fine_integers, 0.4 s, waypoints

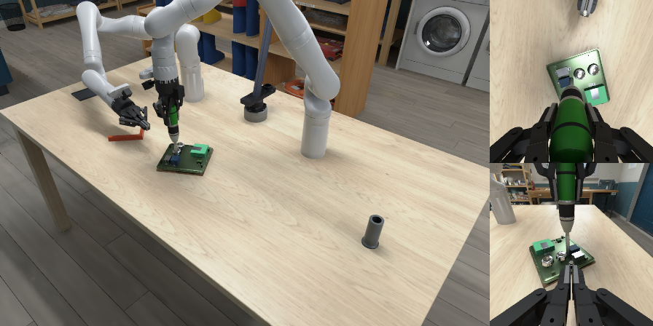R 448 -162 103, 0 97 -26, 100 0 0, 2. L 438 -5 192, 0 0 -100, -97 -23 0, 39. Camera 1103 897 831, -60 -52 -61, -66 75 0
44817,-16162,10332,-14023,-13990,-10713,168,43820,-464,19164,-24609,19514,-62,3935

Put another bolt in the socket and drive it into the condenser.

44827,-16183,10303,-14021,-13991,-10713,0,43864,-417,19966,-24619,19469,-54,2974
